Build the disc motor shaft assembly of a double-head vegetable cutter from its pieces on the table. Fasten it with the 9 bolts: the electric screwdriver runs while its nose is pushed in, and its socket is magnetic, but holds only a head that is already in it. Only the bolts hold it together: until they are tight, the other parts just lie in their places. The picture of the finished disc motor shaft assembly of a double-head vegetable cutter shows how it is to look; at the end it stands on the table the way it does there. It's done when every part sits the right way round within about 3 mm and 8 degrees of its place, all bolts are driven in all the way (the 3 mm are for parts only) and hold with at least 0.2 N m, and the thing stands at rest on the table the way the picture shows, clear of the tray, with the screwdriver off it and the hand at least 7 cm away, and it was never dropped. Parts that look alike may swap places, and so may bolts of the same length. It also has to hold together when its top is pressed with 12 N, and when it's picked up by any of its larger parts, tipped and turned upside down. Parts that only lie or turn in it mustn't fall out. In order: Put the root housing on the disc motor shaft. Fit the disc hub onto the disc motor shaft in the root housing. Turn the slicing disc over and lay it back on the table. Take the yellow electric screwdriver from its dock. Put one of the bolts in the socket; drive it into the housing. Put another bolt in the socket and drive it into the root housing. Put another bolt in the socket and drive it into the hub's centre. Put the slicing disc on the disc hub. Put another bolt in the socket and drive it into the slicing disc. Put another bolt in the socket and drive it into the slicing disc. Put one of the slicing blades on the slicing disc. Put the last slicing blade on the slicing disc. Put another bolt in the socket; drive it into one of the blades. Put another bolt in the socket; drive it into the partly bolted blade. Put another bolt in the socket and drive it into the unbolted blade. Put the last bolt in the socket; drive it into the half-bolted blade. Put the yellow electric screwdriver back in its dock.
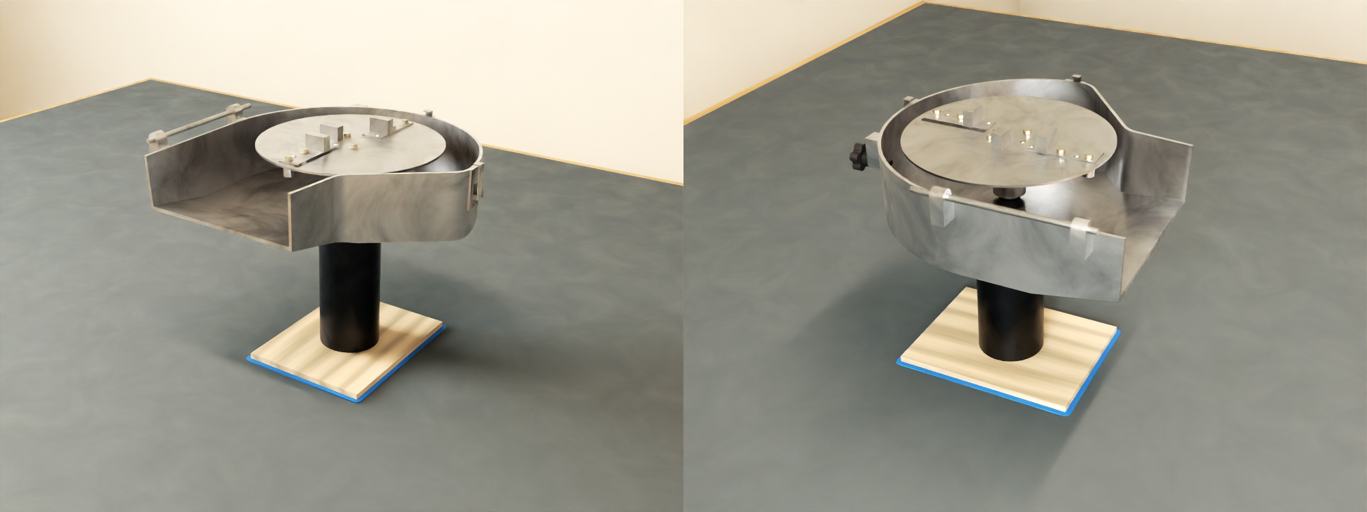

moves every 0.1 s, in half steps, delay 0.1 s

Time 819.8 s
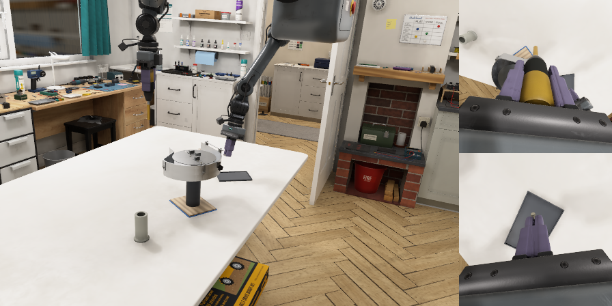C520 R500636628480595475424501564001e552508665 L429562579500600500516500599036e446466513

R437430460472498523500
R434430460472500523500
R434430460472500523500
R436430458472498523500
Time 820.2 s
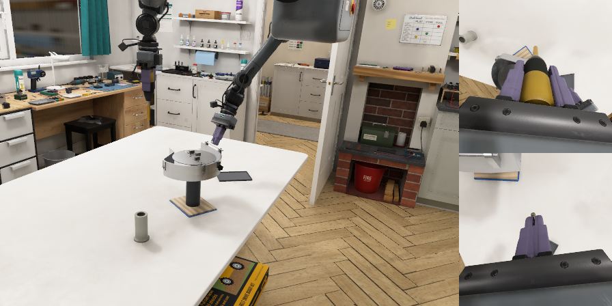C520 R485620619465582456423501564001e555504667 L429562579500600500516500599036e446466513

R436430458472498523500
R433438458472500523500
R430450455472500523500
R425462452473500524500
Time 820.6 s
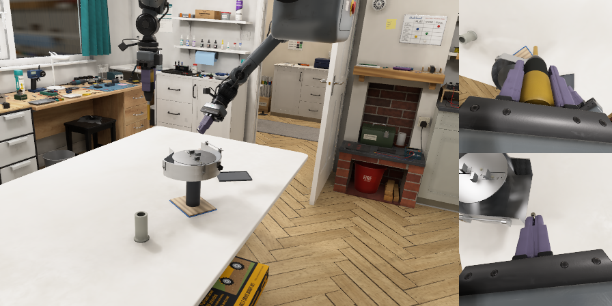C520 R471605610453564439422502563001e555504667 L429562579500600500516500599036e446466513

R421474447473500524500
R419482446472500523500
R418486447472500523500
R418488450475500523500
